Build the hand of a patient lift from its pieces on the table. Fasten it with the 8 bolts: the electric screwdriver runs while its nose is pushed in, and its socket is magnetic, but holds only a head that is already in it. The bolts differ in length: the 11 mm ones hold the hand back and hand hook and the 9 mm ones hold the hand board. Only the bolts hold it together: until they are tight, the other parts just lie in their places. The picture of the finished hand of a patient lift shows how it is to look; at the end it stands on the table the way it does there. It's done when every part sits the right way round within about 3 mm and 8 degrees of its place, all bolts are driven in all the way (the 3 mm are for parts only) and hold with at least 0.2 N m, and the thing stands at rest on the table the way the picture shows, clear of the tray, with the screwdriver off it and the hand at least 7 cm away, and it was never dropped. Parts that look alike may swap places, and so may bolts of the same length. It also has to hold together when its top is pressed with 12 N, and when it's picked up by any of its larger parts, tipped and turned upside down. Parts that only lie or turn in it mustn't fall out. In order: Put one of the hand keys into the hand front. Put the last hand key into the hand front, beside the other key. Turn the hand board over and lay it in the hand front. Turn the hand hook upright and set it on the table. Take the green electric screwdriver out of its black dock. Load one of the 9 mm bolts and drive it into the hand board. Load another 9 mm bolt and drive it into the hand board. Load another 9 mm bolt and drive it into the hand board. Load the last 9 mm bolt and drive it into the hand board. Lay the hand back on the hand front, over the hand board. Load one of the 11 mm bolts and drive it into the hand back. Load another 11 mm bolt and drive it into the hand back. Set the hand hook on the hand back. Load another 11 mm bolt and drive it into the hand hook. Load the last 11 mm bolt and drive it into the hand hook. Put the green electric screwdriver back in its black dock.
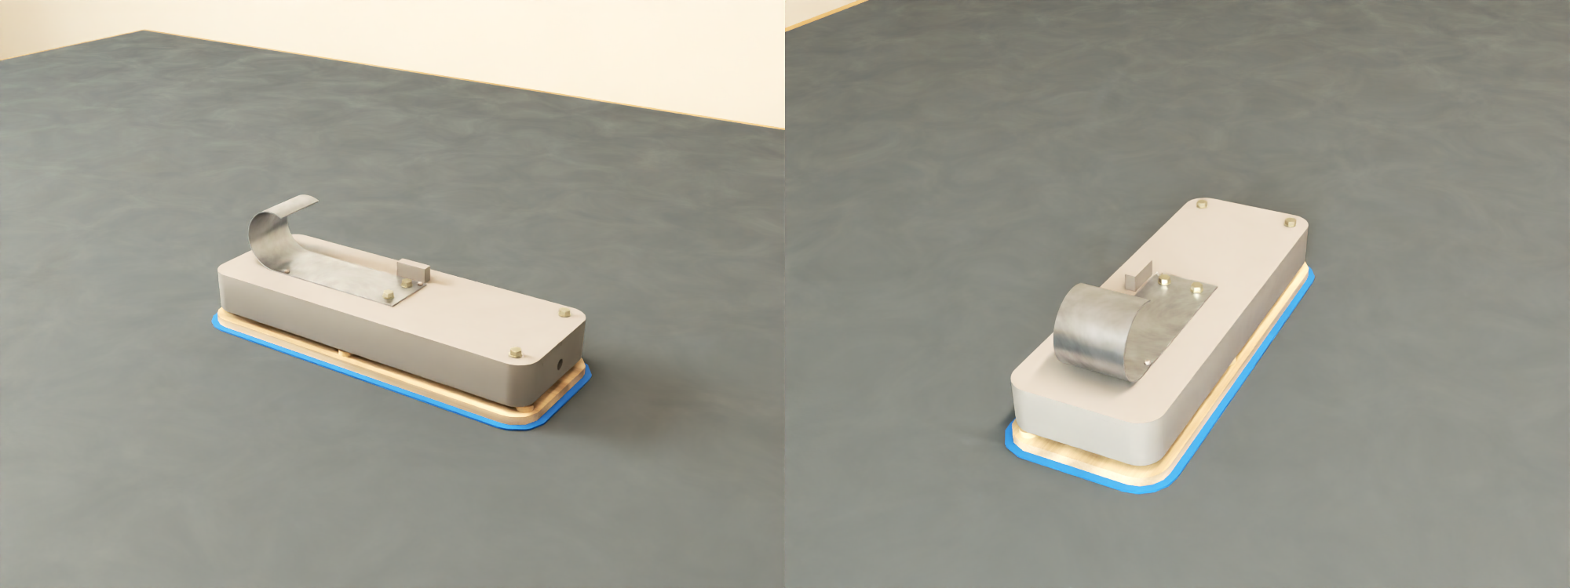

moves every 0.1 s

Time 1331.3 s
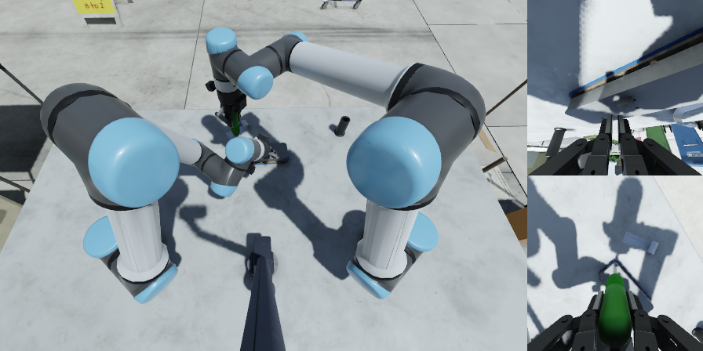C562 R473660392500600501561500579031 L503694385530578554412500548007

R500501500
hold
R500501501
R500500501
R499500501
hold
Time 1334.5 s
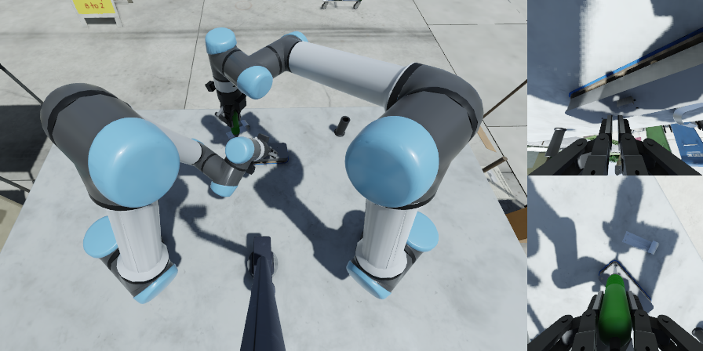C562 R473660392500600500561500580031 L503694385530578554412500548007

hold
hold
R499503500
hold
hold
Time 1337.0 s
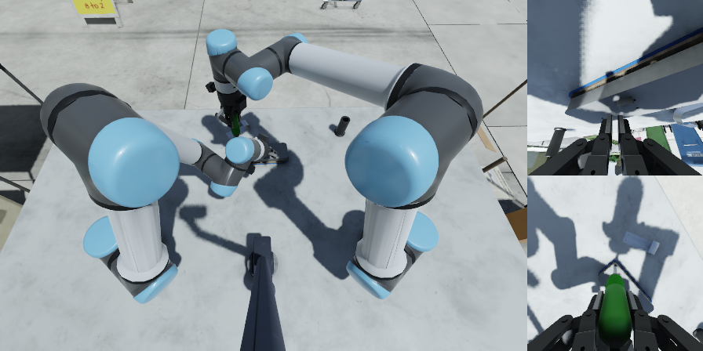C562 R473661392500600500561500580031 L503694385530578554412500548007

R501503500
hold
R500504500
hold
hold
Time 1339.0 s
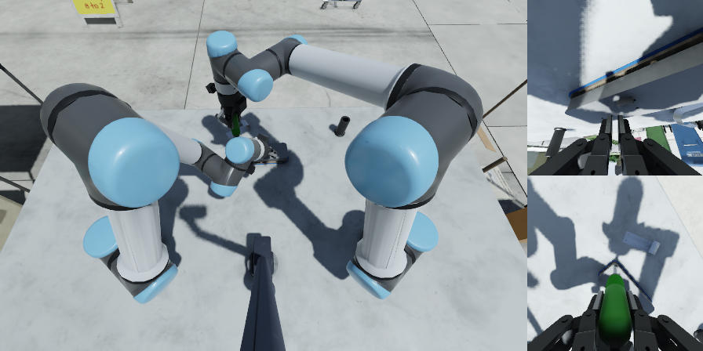C562 R473662392500600500561500580031 L503694385530578554412500548007

hold
R500499500
hold
hold
hold
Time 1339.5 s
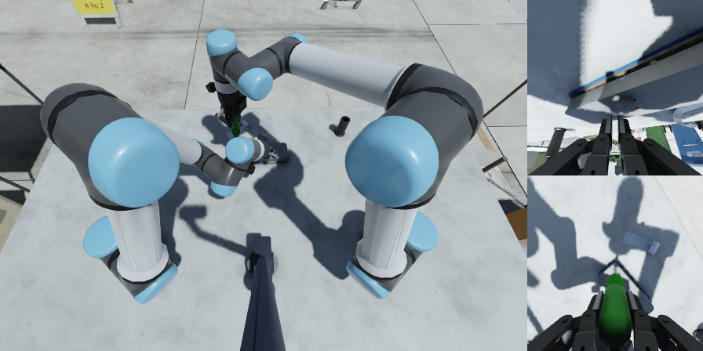C562 R473662392500600500561500580031 L503694385530578554412500548007

hold
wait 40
R500502499
L500502500
L500505500
R500501500 L500507500
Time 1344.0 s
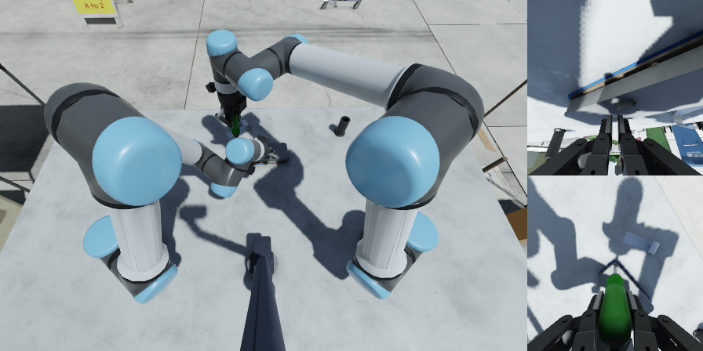C562 R473661392500600500561500580031 L503696385530578554412500548007

R500500500 L500506499
R500499500 L499503499
R499498500
R499493500
R499487500
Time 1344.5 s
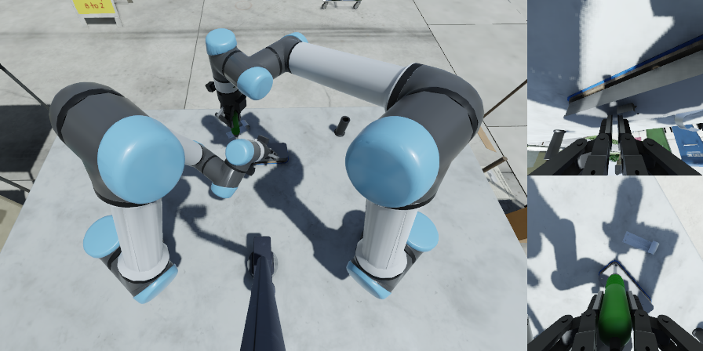C562 R473660392500600500561500580031 L503697385530578555412500548007

R499480501 L499495501
R501477502 L498487501
R505475508 L497477502
R510474517 L494472502499501502500
R519479527 L481474501497503506500
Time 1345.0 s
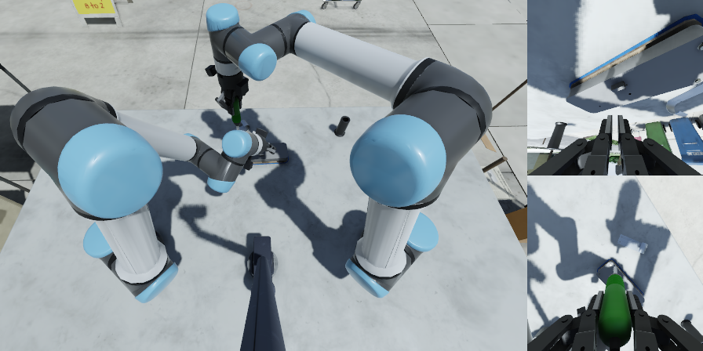C562 R476648397499600500561500580031 L501687386529579553413498549007

R529485535 L465480499495505510540
R538494524 L454486500493507512540
R545499502 L450488502491508513540
R543503481 L454492511489510515515
R536506469 L462497523487512516500
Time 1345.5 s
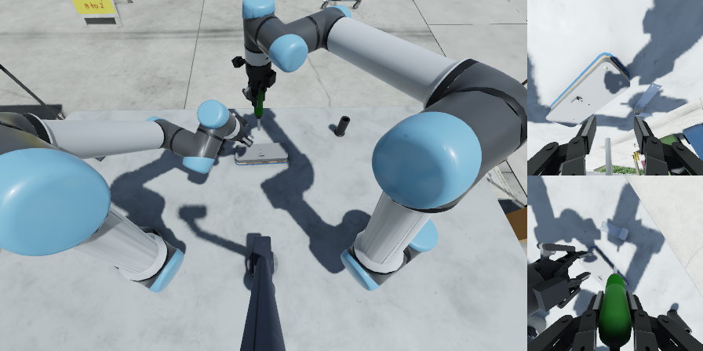C562 R497646400499600500561501580031 L477680389516591537424488564052

R525507470 L477504534486512515500
R516504479 L494509540486511512500
R508502488 L504513543487510510500
L508513543488510507500
L510514543489509506500
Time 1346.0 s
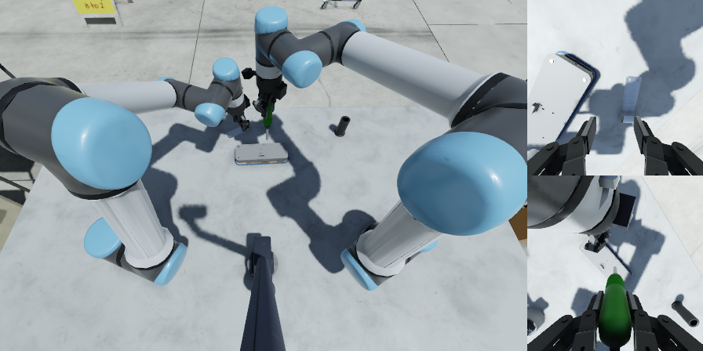C562 R503648392499600500561500579031 L476686411504599511441493580052

L511514543490508504500
L509511535492506502500
L506506524495504501500
R500499500500500499500 L503502513498503501500
hold
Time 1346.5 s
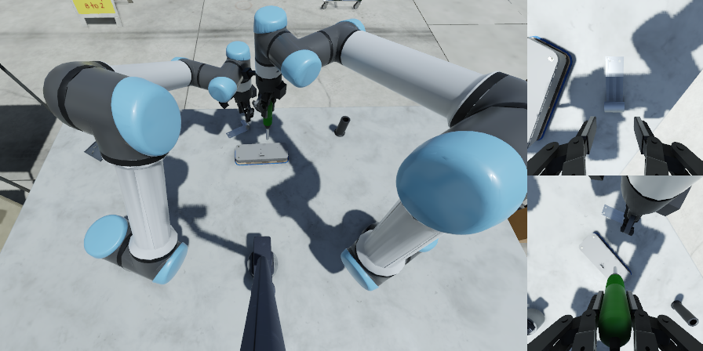C562 R503648392500600500561500579031 L479690425500600500449500586052

hold
L500499500
hold
R501499500
hold
R500499500
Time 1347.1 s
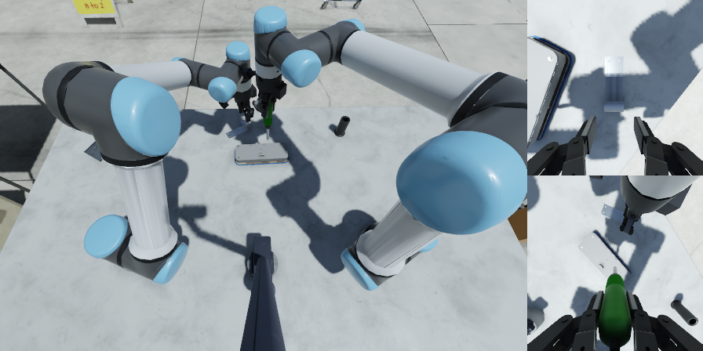C562 R503648392500600500561500580031 L479690425500600501449500586052

hold
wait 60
L500502500
L500511500
L500520500
L500523499499501500500
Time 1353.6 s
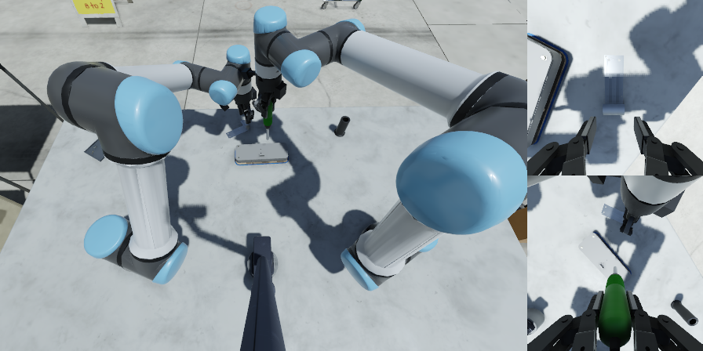C562 R503648392500600500561500580031 L479694425500600500449500586052

L500521499
L501516500
L501512501
L500509501
L499507501
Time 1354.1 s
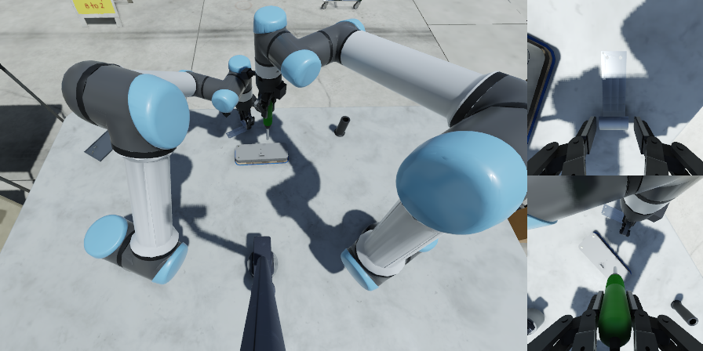C562 R503648392500600500561500580031 L479702425500600500450500586052

hold
hold
L500500500500500500483
hold
hold
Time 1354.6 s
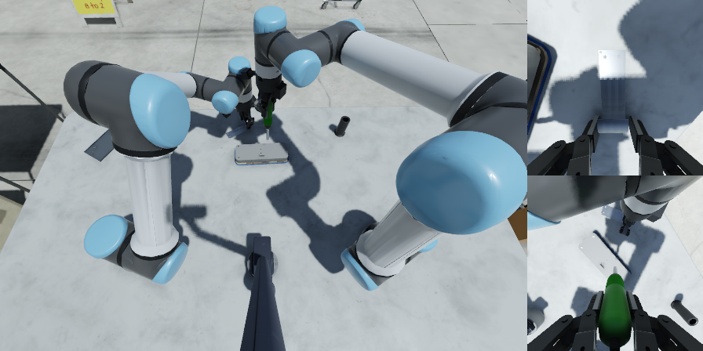C562 R503648392500600500561500580031 L479703425500600500450500586035

hold
L500500500500500500495
hold
L500500500500500500490
hold
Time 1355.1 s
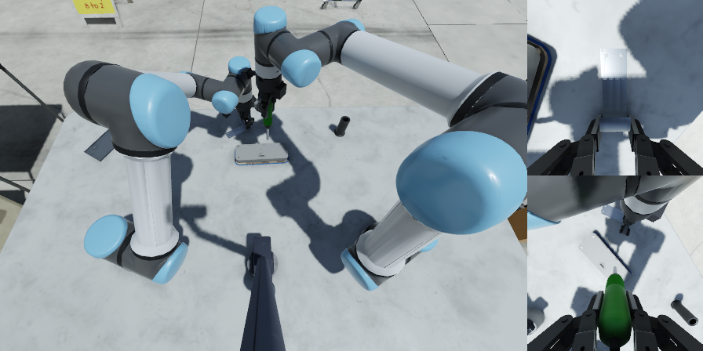C562 R503648392500600500561500580031 L479703425500600500449500586034

hold
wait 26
R501499503
R503499510
R506500520
R510499532
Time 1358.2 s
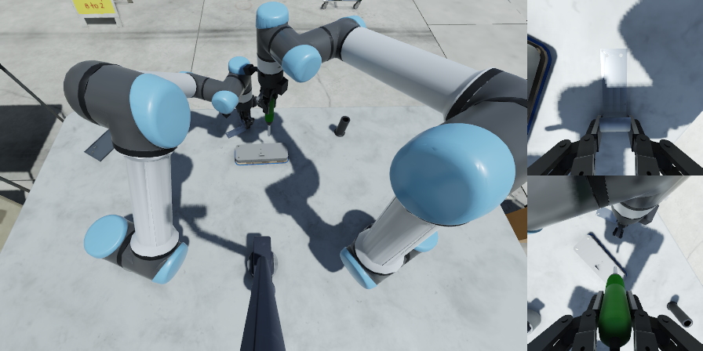C562 R504648397500600500561500580031 L479703425500600500449500586034

R512499541
R513499545
R513500547 L500497500
R514499547 L501488501
R514499545 L501478499
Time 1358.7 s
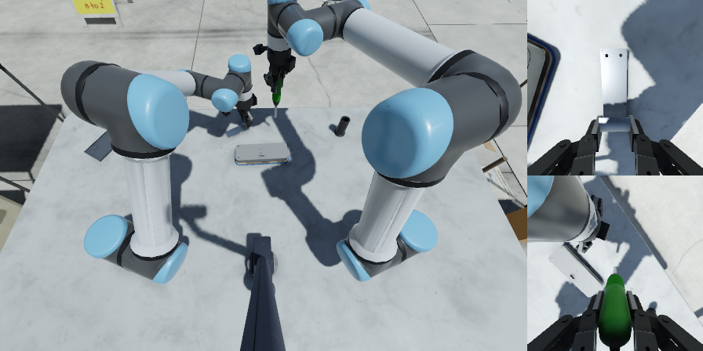C562 R512648423500600500561500580031 L479700425500600500449500586034

R514500542 L500471493500502500500
R512501536 L502471483500505500500
R509500527 L506477469500509500500
R505499516 L515486462500512500500
R502500507 L530491466500513500500
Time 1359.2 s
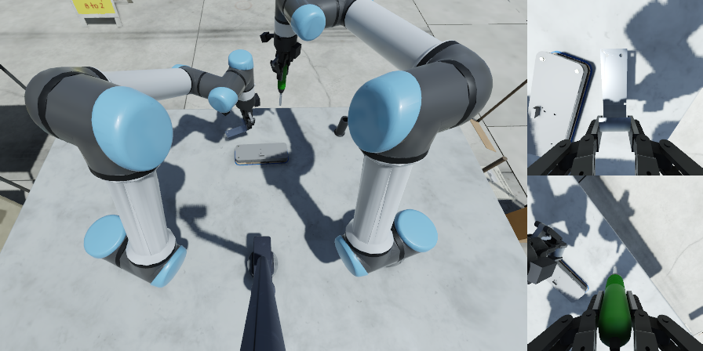C562 R517649438500600500561500580031 L484688411501600501463499593034

L541494474499513500500
L546495477499513500500
L545495479500512500500
L546495480500512500500
L542499482499512499500
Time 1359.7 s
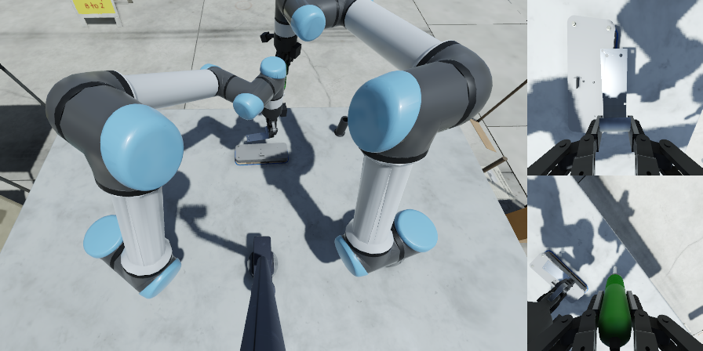C562 R517649438501600500561500580031 L509685399500600500486500599034

L535504485500510499500
L525509489500507499500
L513513495
L504512499
L501507500
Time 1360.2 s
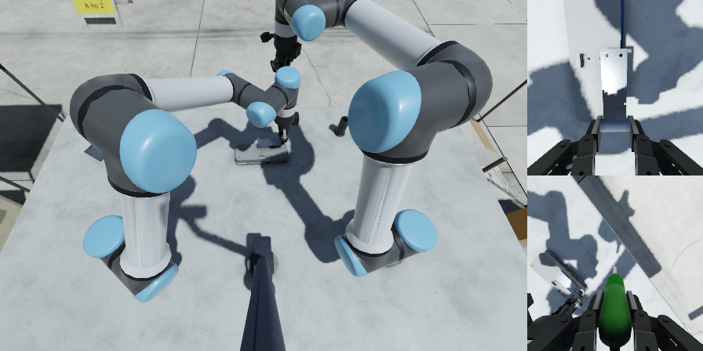C562 R517649438500600500561500580031 L518691395501600500494500600034

hold
hold
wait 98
L500501498
L502503491500501500500
L503504485501501501500
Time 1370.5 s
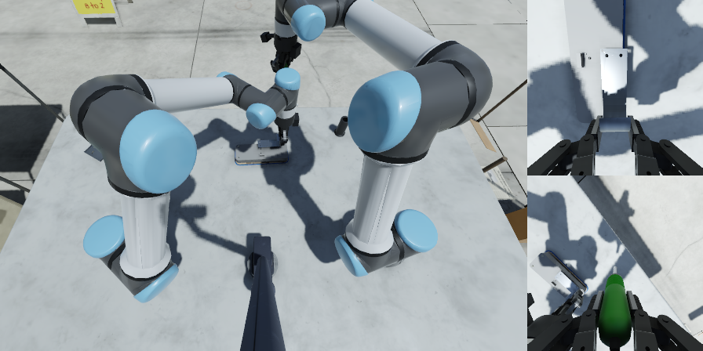C562 R517649438500600500561500580031 L518691394501600500495500600034

L503504483501501501500
L502503485
L501503492500501500500
hold
L500502500
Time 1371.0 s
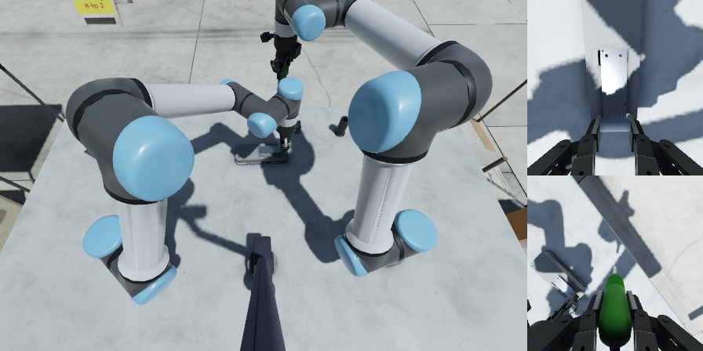C562 R517649438500600500561500580031 L519693388500600501496499600034

hold
hold
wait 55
L500500499500500501500
hold
hold
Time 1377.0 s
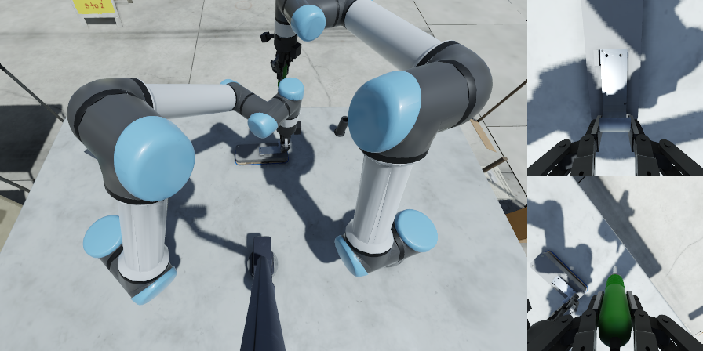C562 R517649438500600500561500580031 L519693388499600501496499600034

hold
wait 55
L500502500
L500503500
L500503500
L500502501
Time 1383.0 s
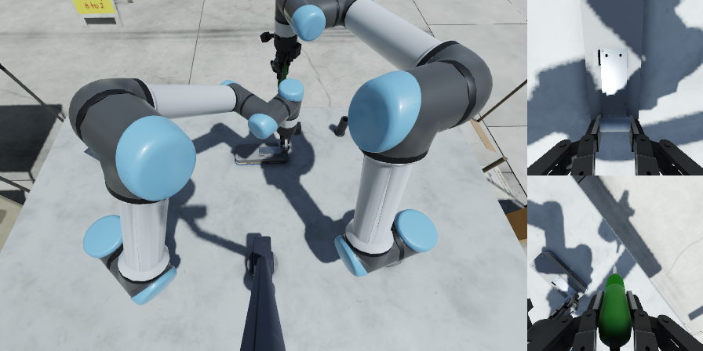C562 R517649438500600500561500580031 L519694388499600501496499600034

L499503501
L499504500
L499504499
L499504498
L499503498
hold
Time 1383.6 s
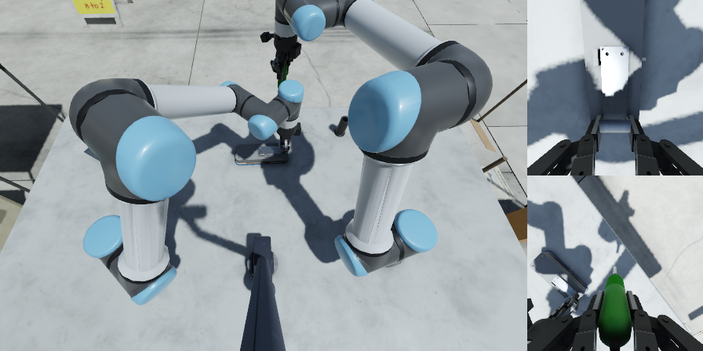C562 R517649438500600500561500580031 L519695388499600501496499600034

L501502499
L501502500
hold
L500501502
L499502501
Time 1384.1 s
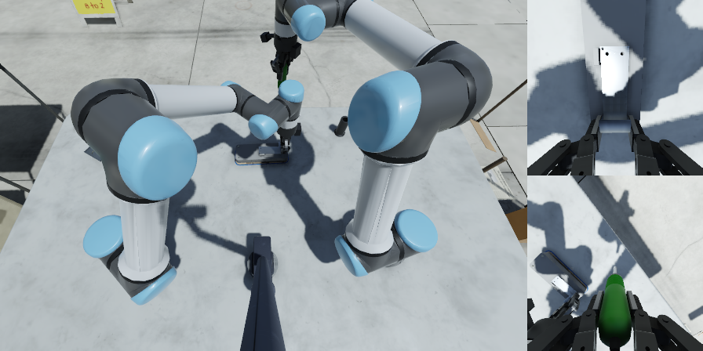C562 R517649438500600500561500580031 L519695388499600500496500600034

hold
L499502501501499500500
L499503501
L499503501500498499500
hold
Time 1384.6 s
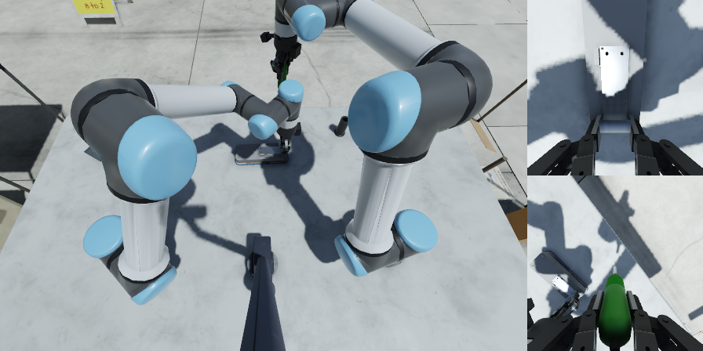C562 R517649438500600500561500580031 L519695388500600500494500600034

L499502500501501500500
L499502500501503500500
L499502500500503499500
L499502500500502500500
L499502500501502500500
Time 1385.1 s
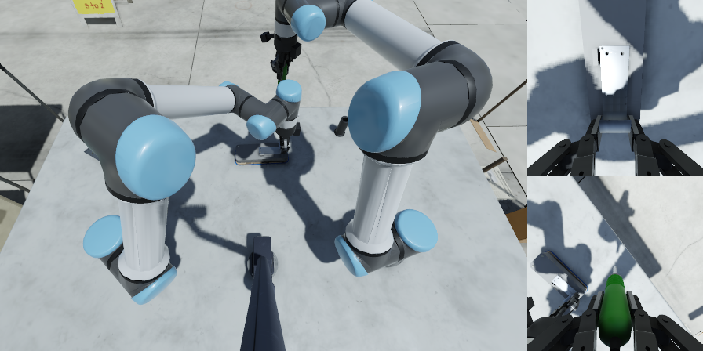C562 R517649438500600500561500580031 L519695388501600500497500600034

hold
L499503501500500499500
L499503501500498500500
hold
hold
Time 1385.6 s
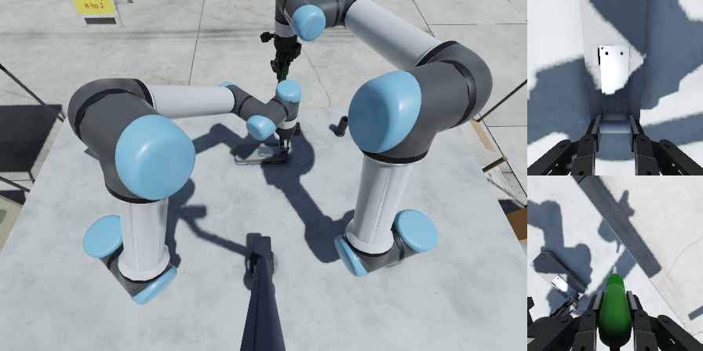C562 R517649438500600500561500580031 L519695388502600501496500600034

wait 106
L499502500
hold
L499501500500500498500
L499501500501499497500
L499501500501499497500
L499501500500500497500
L499501501500500496500
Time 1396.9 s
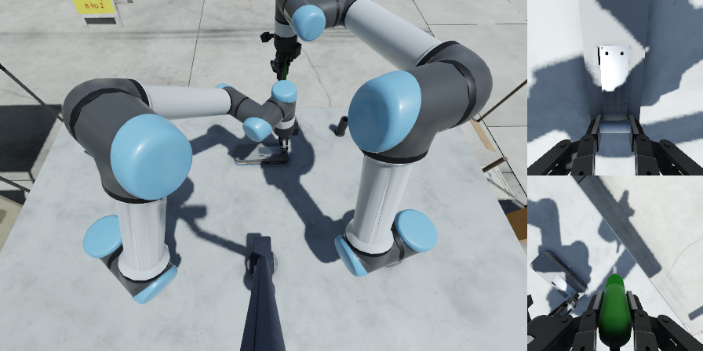C562 R517649438500600500561500580031 L519695388507600501495499600034

L499501501500500497500
L499501500501500497500
hold
hold
hold
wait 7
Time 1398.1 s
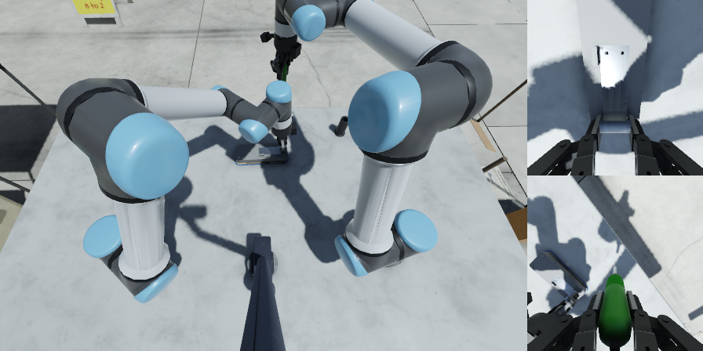C562 R517649438500600500561500580031 L519695388511599502495499600034

hold
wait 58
L499502500500500500515
L499502500500500500512
L500501500
hold
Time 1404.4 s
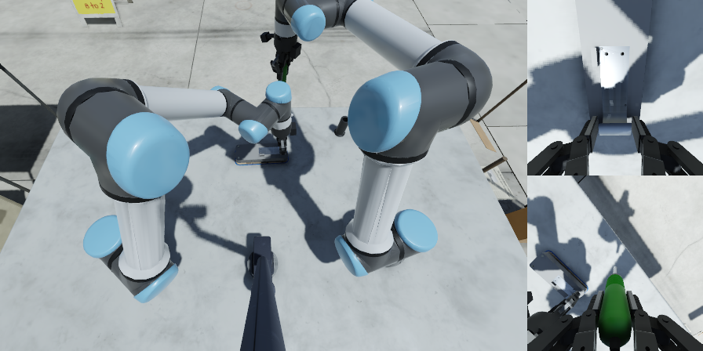C562 R517649438500600500561500580031 L518695388511599501495499600046

hold
hold
L500496500
L500488501
L501479501
L501472501500499500500
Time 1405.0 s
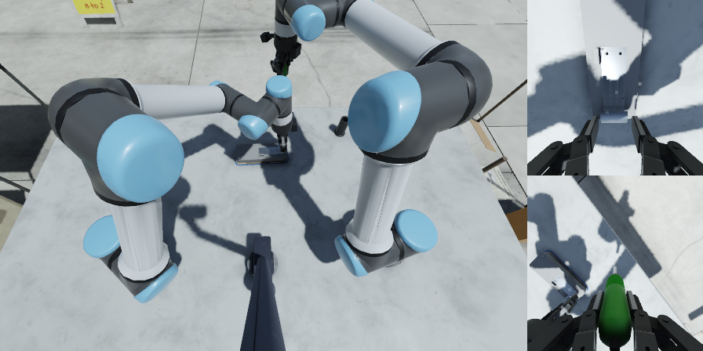C562 R517649438500600500561500580031 L519689388511599502495499600046

L491475500499494500500
L471487500499485500500
L455497500499478501462
L448500501498475501500
L447501501498474500500
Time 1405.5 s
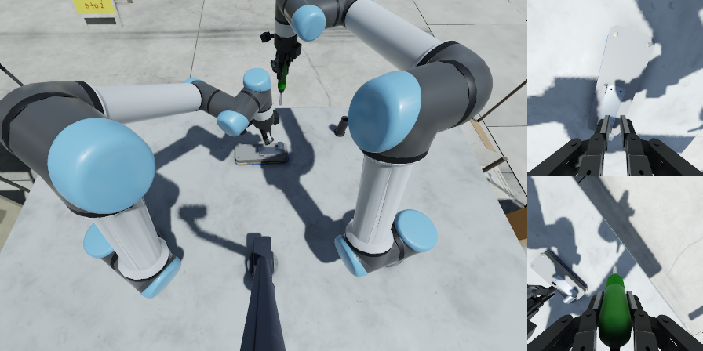C562 R517649438500600500561500579031 L499684388510599503461501592006

L445502500498474501500
L446502500498474501500
L447501502498474501500
L449500504498474501500
L448500504499474501500
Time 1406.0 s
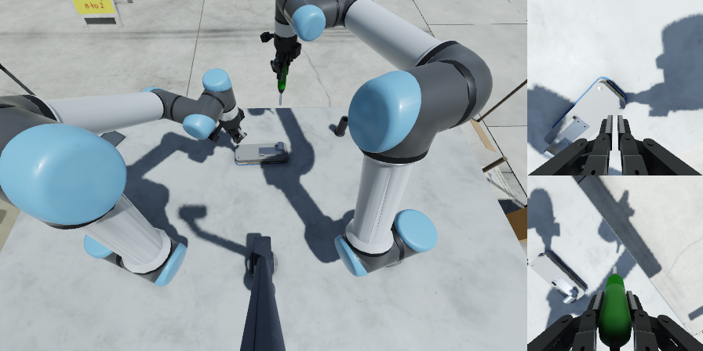C562 R517649438500600500561500580031 L473684389509600504426504567007

L447500503499474501500
L447501503498474501500
L447503504498474501500
L446505504498474501500
L446505504499474501500
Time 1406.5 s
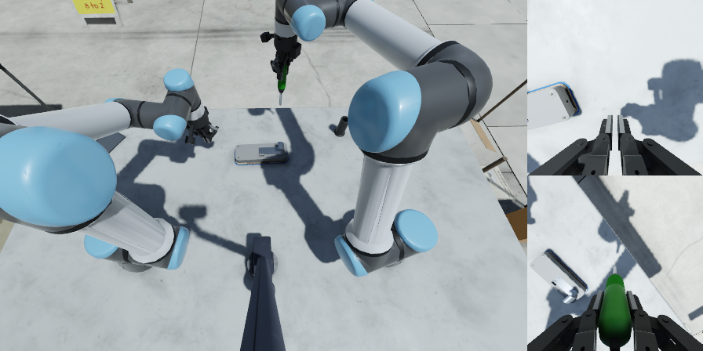C562 R517649438500600500561500580031 L441686391506600505402506519007

L447503504499473501500
L447502504498473501500
L447502504498474501500
L446502504499474501500
L446502504499474501500
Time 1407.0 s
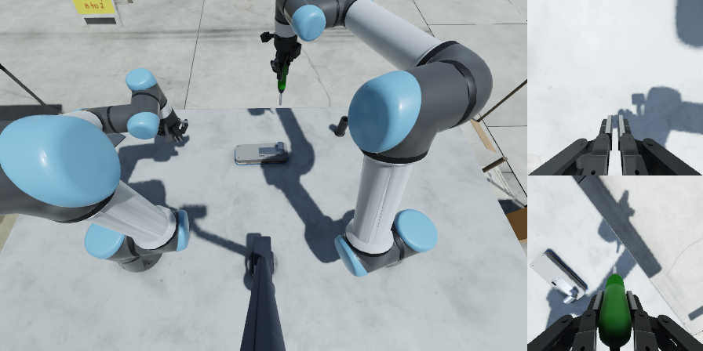C562 R517649438500600500561500580031 L412687393504600505405506469007

L446503503499474501500
L448503501499474501500
L449502501499474502500
L448501501499474501500
L448502502499475501500
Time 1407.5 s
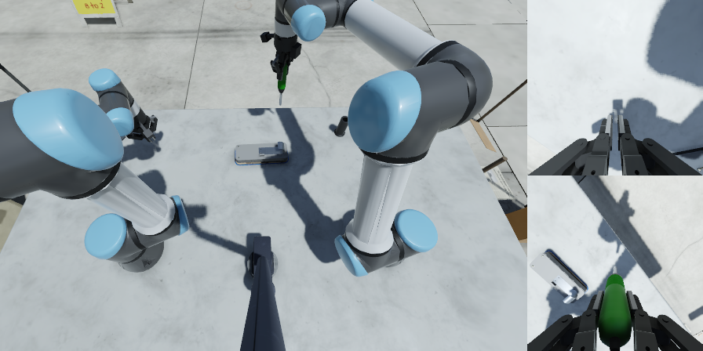C562 R517649438500600500561500580031 L384688394502600504431505428007

L448503502499474501500
L449504503499474501500
L448503503499474501500
L448503502499474501500
L449504502499474501500
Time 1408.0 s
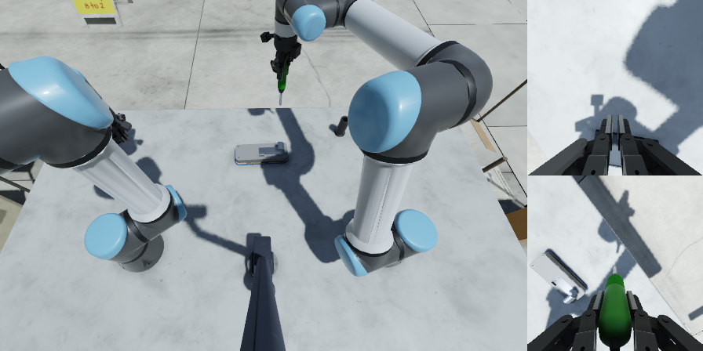C562 R517649438500600500561500580031 L356690395501600502473503404007

L447504502499473501500
L446504503499474500500
L447504502499475500500
L447504499499474501500
L452505498499476501500
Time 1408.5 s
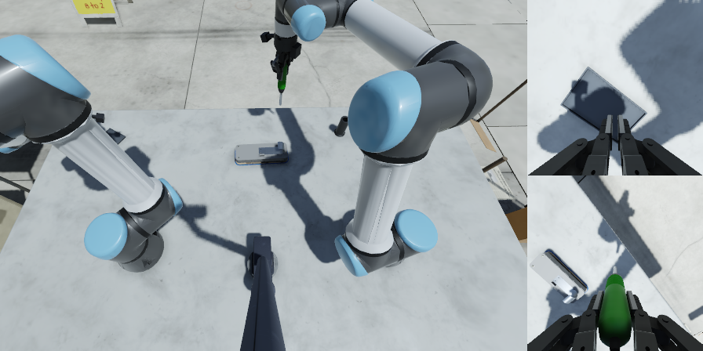C562 R517649438500600500561500580031 L327692395501600500522500402007

L458509500500479501500
L469512502500484501500
L482515502500491501500
L493513501
hold
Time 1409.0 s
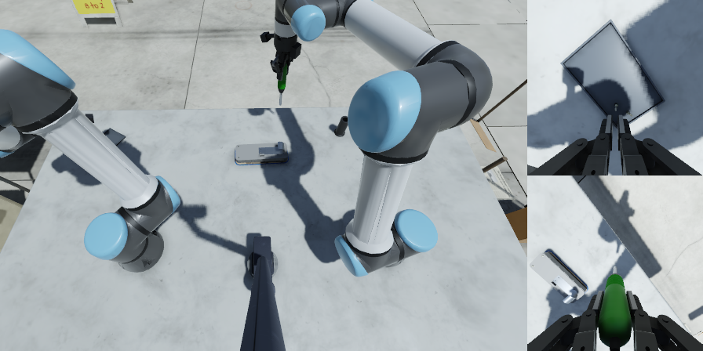C562 R517649438500600500561500580031 L316698395501600500541500409007

L500501500
hold
hold
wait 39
L500500500500500500504
L503502501
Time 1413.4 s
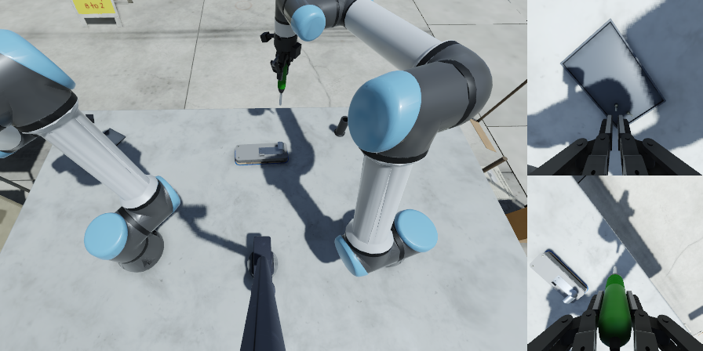C562 R517649438500600500561500580031 L316699395500600500540500408009

L506506502
L508509503
L508509503
L507508503
L504507502500499500500
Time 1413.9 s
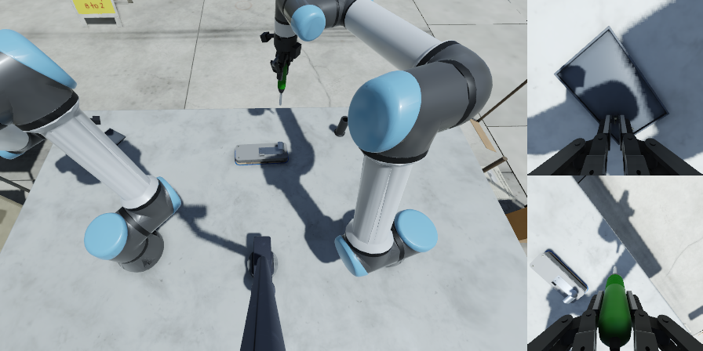C562 R517649438500600500561500580031 L319703397500600500540500408011

L501507501
L500507500
L500505499
hold
hold
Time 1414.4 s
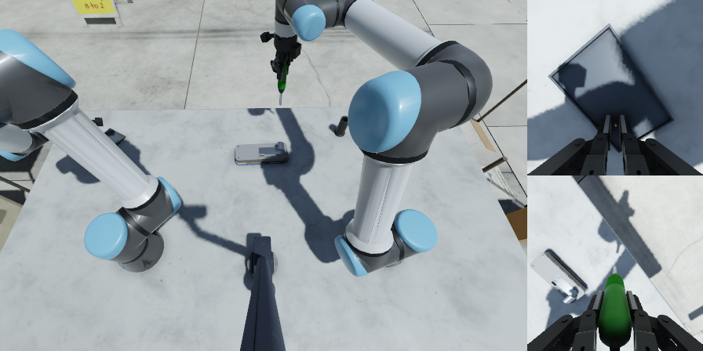C562 R517649438500600500561500580031 L320705397500600500541500409011

hold
L500501500500500500495
L500501500500500500495
L500501500500500500495
L500498500
hold
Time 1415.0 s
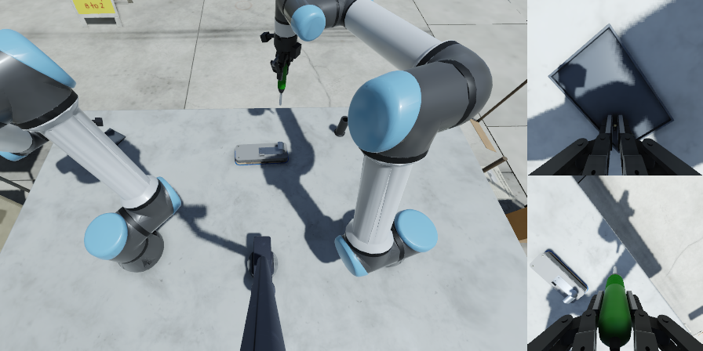C562 R517649438500600500561500580031 L320705397500600500541500409006

L500501500
hold
hold
hold
hold
